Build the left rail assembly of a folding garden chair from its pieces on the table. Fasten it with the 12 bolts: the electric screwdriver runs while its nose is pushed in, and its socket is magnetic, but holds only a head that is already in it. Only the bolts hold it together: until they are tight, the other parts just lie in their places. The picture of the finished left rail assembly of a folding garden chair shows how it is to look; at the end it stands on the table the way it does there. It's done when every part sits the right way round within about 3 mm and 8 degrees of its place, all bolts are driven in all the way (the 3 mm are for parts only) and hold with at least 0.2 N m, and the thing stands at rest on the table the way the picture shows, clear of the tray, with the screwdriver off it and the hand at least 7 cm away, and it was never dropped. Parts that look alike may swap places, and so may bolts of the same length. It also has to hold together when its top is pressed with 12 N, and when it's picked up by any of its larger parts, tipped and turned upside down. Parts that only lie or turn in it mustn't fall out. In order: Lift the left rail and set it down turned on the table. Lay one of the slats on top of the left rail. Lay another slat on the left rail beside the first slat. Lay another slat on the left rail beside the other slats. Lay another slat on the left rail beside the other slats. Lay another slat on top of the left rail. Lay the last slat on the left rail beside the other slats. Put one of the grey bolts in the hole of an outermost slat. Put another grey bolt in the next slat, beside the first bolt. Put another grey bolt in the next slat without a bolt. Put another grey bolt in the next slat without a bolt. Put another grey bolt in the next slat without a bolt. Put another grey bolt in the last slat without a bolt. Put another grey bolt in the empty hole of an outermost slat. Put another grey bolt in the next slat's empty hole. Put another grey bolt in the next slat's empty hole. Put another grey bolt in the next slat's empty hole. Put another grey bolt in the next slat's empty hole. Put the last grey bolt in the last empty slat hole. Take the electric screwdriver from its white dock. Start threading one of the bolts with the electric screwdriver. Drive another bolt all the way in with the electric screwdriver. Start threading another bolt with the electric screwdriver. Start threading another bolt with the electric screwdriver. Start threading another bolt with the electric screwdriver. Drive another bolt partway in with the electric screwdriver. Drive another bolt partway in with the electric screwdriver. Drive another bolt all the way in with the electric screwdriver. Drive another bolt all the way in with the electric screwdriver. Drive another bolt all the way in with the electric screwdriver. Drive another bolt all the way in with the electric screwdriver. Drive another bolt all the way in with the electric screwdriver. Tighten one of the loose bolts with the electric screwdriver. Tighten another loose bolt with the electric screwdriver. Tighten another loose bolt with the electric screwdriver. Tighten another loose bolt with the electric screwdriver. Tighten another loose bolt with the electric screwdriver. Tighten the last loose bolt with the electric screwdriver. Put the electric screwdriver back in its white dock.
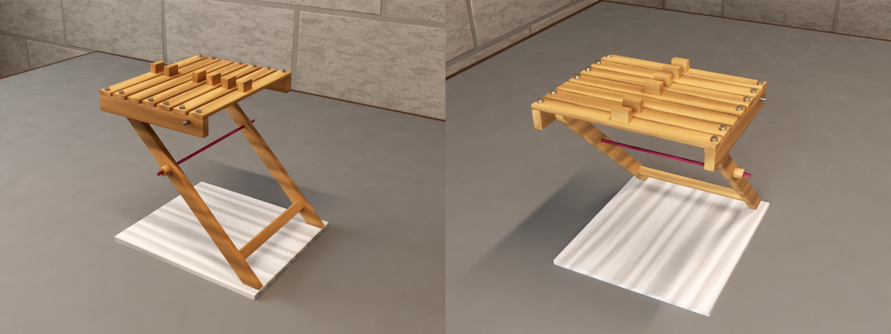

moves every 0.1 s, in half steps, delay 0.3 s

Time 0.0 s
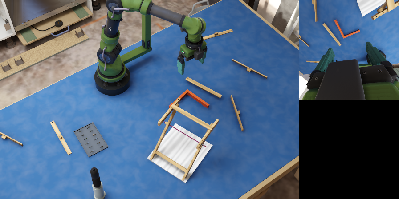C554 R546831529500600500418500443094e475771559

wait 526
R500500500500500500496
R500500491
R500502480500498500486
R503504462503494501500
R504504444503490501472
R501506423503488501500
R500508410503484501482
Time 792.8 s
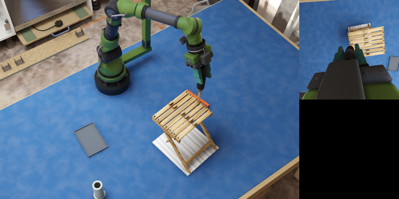C554 R555811496526592471427499432033e474772551

R499510498
hold
hold
hold
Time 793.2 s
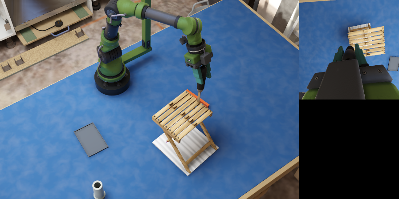C554 R555811496526592471427499432033e474772551

hold
hold
hold
hold
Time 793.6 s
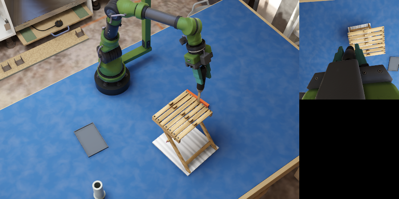C554 R555812496526592471427499432033e474772551

hold
R500508500
hold
hold
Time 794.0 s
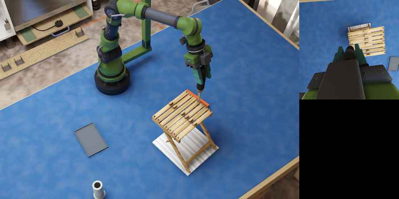C554 R555812496526592471427499432033e474772551

hold
hold
hold
hold
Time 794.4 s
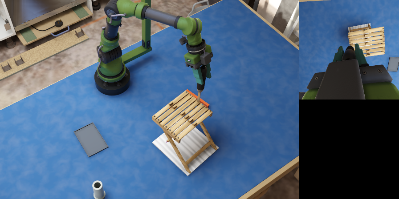C554 R555812496526592471427499431033e474772551

hold
hold
hold
hold
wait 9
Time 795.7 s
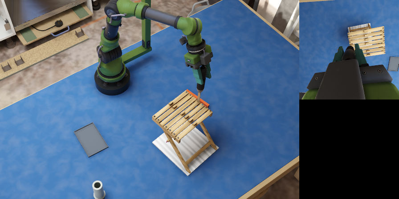C554 R555812496526592471427499432033e474772551

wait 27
R500504500
R500496500
R492498492507500495500
R481502482514500487500
R468504472519500479500
R462508468524500474500
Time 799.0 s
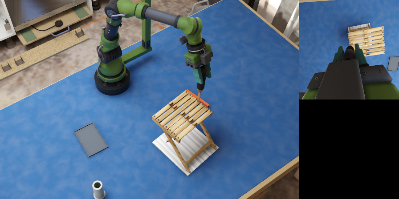C554 R555811496526592471427499432033e474772551

R461512465526500474500
R461514467526500474500
R465516469523500477500
R471516473520500480500
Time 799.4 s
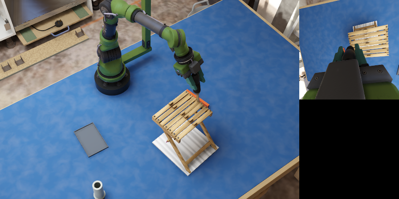C554 R548812490543589486429524434033e469771552

R481510482514500487500
R489502490506500493500
R496496495
R500490500
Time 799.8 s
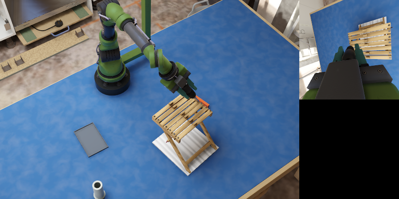C554 R541815484558582501435547440033e467771549

R509480505497502503500
R515472509491502510500
R523468512486500517500
R528470514483498521500
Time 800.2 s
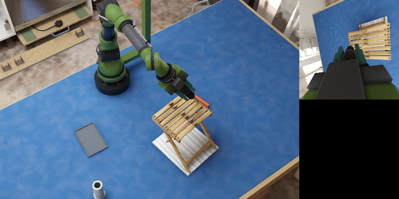C554 R541814483559581501436548440033e466771548

R534476513479500522500
R537480514477500523500
R537484514477500523500
R535490515477500523500
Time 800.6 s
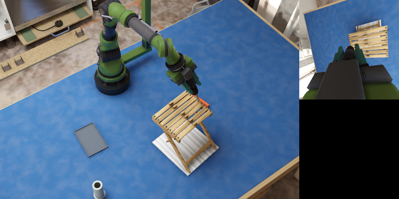C554 R546808486547588492430532436033e468771549

R530494513480500520500
R524498511485500515500
R515500509491500510500
R506504504
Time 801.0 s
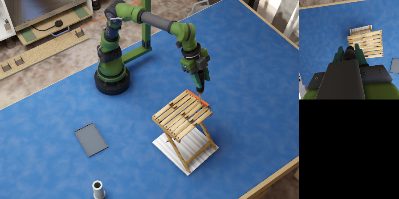C554 R554806489531592476427507432033e474772547

R501506502
R500504500500500500500
hold
R500500500
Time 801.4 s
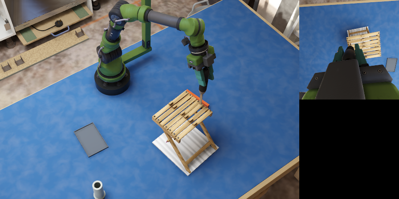C554 R556807490526592471427499432033e478773546

hold
hold
hold
hold
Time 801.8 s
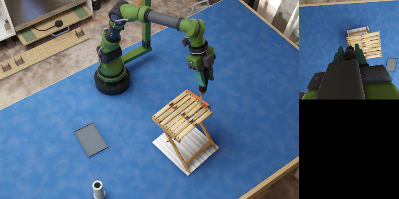C554 R556807490526592471426499432033e478773547

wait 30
R502500506
R504500509
R505500511
R505502511
R504502509
R503502507
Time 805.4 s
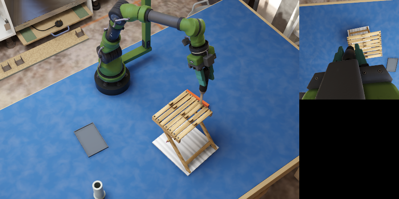C554 R557807491526592471426499432033e478773547

R502504506
R501504502
R500502500
R500502500
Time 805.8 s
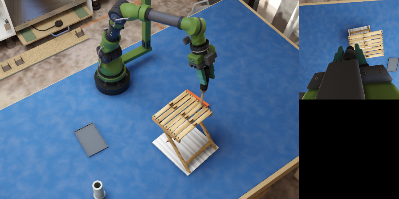C554 R558808493526592471426499432033e478773548

R500504500
R498504501
R498504501
R498504501
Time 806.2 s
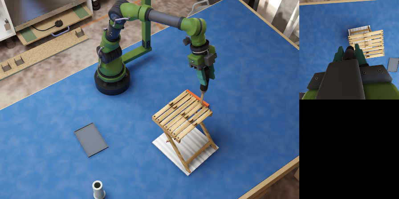C554 R558809493526592471426499432033e477773548

R501506502
R499508503
R497510503497500499500
R494510507493500494500
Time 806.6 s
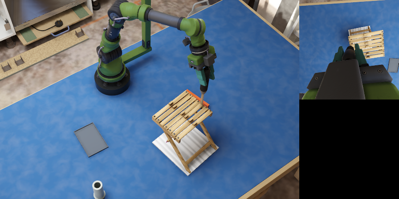C554 R558810493526592470426499432033e477773548

R491508510492500492500
R489506509492500492500
R496508502499500498500
R507506491505500507500
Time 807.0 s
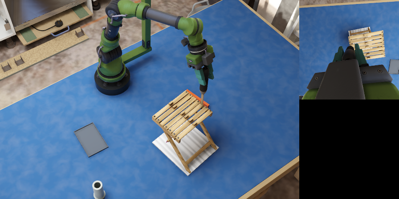C554 R557810494529590467426499432033e475772551

R513508485511500510500
R513508485511500510500e530516454
R509510490508500508500
hold
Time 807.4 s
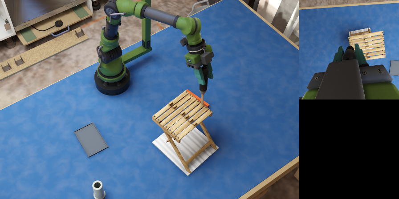C554 R557810494529590467427499432033e473771552

hold
R500508500
hold
hold
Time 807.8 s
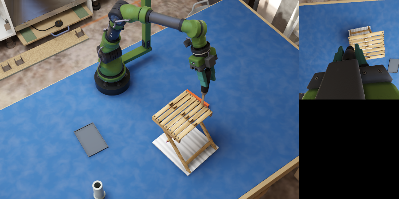C554 R559810492526592471427499432033e477773546

hold
hold
hold
hold
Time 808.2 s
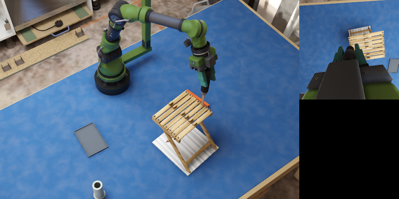C554 R559810492526592471427499432033e477773546

hold
hold
hold
hold
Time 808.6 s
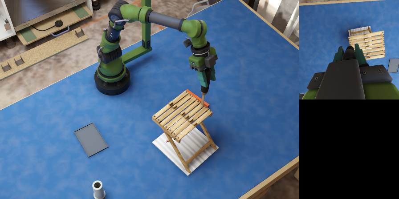C554 R559811492526592471427499432033e477773546

hold
hold
hold
hold
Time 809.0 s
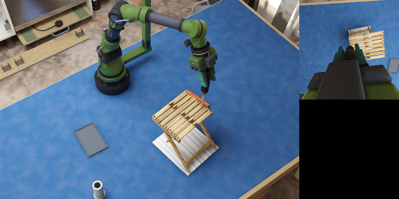C554 R559811492526592471427499432033e477773546

hold
R500508500
hold
R500508500
hold
R499510498
hold
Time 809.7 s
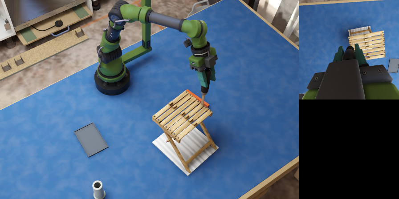C554 R559811492526592471427499432033e477773546

hold
R500510500
hold
hold
